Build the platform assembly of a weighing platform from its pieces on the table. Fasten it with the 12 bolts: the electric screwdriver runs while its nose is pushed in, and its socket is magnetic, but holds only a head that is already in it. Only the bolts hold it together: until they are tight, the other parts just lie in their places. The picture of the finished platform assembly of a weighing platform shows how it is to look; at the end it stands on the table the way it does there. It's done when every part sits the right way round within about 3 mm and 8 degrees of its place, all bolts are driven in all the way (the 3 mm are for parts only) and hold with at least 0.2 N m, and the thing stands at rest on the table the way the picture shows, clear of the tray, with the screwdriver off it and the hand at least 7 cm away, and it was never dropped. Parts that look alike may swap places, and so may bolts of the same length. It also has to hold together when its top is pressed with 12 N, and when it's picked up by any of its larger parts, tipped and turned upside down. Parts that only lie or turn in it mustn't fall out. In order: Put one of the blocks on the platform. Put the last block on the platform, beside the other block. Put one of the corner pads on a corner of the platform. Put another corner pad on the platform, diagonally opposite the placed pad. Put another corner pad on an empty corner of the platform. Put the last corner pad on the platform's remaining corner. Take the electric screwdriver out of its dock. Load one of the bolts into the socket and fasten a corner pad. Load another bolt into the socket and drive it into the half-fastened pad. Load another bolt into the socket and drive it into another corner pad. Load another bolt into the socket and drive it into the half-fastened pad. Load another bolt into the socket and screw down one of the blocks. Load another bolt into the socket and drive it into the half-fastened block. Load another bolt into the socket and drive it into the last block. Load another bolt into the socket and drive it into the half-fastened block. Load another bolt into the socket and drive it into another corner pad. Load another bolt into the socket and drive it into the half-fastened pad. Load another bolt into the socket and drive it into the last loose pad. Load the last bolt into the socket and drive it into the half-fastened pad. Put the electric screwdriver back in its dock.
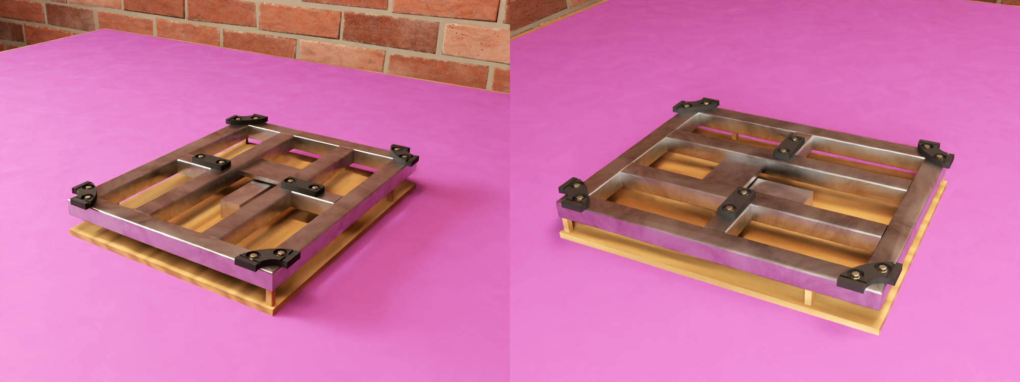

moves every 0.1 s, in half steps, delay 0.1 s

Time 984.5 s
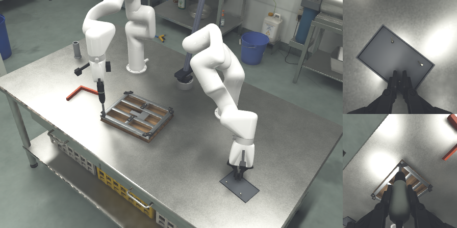C541 R426756587501600499484501599031e453673689 L584805497493590458401501517011e537692587

hold
hold
R501514502
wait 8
L500504500
L500506500
L500508500
L500508500500500500495
L500508500500500500494
L500508500500500500494
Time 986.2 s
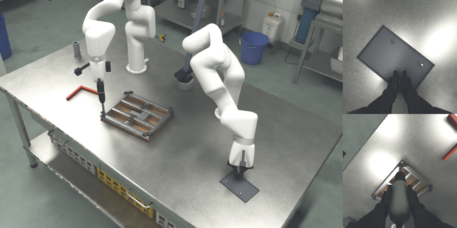C541 R426756587501600499485501599031e453673689 L584805497493590458401500517011e537692587

L498508501500500500492
L499502502
Le491510498
L498508501
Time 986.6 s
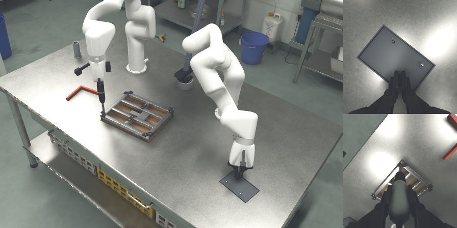C541 R426756587501600499485501599031e453673689 L585805497493590458401501517006e537692587

hold
hold
hold
hold
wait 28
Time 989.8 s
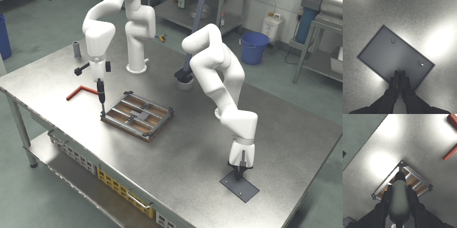C541 R426756587501600499485501599031e453673689 L584805497493590458401500517006e536692587

R501512502 L500504500
R501510502 L498500501
R501502502 L498488501
R500494500 L494476502
